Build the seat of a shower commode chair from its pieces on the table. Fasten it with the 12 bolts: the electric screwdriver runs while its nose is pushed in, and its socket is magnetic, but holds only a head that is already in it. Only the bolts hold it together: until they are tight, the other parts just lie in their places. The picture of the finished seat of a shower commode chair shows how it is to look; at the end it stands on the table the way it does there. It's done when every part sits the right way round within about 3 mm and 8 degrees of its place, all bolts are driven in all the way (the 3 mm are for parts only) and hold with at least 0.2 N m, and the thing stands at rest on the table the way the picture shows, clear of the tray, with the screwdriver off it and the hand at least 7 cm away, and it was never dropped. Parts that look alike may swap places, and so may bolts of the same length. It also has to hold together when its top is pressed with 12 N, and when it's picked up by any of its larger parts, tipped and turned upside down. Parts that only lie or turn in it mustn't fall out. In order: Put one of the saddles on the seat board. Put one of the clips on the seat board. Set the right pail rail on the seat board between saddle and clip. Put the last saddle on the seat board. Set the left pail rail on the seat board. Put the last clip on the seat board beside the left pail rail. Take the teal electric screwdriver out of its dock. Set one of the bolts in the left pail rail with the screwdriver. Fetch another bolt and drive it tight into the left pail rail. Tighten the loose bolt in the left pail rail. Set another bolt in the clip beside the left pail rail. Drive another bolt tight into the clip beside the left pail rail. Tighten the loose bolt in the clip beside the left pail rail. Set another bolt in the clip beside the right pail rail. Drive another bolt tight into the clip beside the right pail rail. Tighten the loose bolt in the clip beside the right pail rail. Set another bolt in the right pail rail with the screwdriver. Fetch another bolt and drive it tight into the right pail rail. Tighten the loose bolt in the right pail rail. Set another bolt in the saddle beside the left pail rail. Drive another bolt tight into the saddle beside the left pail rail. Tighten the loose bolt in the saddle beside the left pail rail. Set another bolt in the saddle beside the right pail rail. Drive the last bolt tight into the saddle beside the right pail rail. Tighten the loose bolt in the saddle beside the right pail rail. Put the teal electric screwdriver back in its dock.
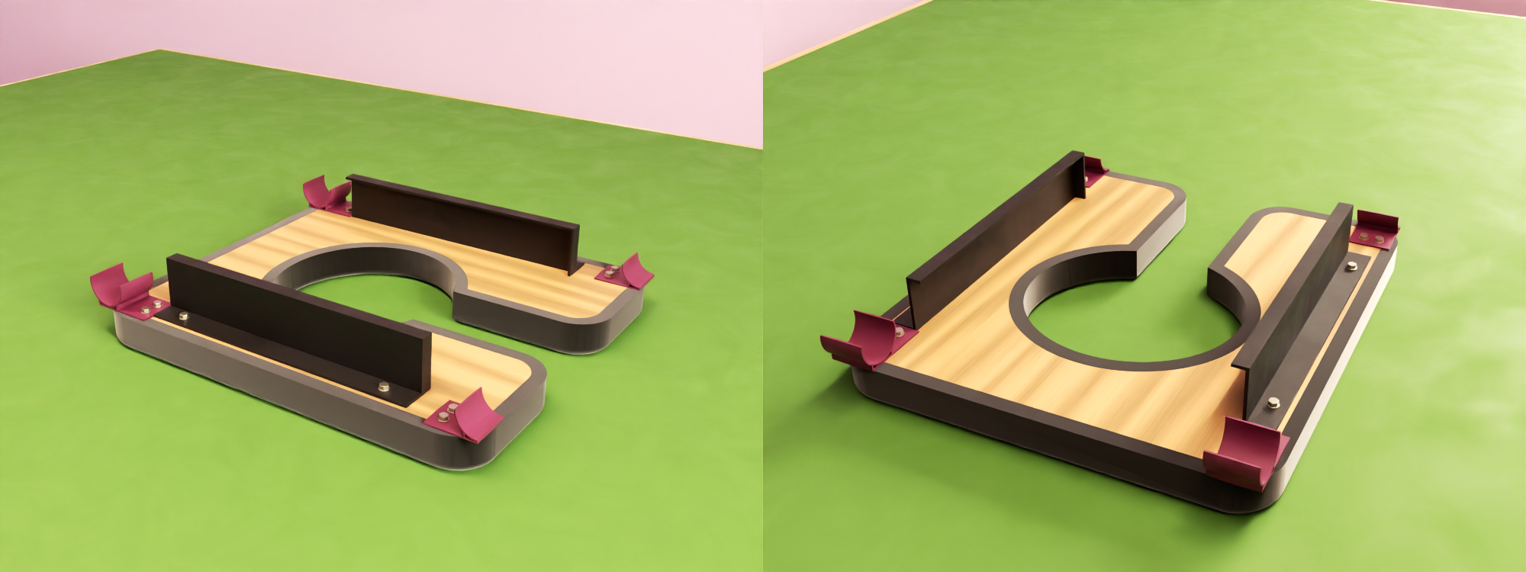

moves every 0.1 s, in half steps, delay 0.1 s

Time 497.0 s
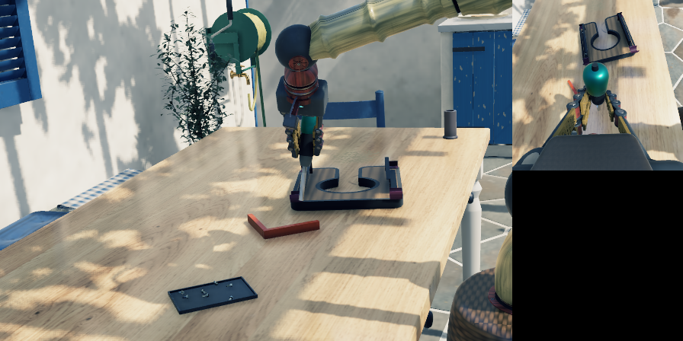C515 R514591627503579562596515476030e611516556

R429508426506464497500
R427510426504464498500
R427510426504462498500
R428512428506462497500
R431512427507462498500
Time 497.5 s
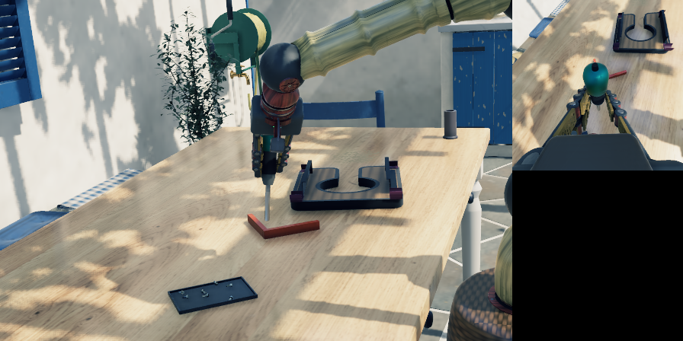C515 R494594607484575564599512510030e606516556

R431514427507462498500
R431518427507460498500
R431522427507458498500
R432524429507456498500
R438528434507454498500
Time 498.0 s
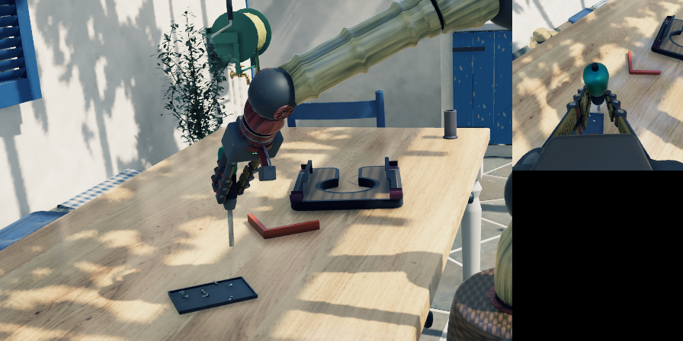C515 R475599587464571560589507545030e599518554

R449536444507456498500
R463538460507464498500
R478534477506474500500
R491526489503484500500
R499516499
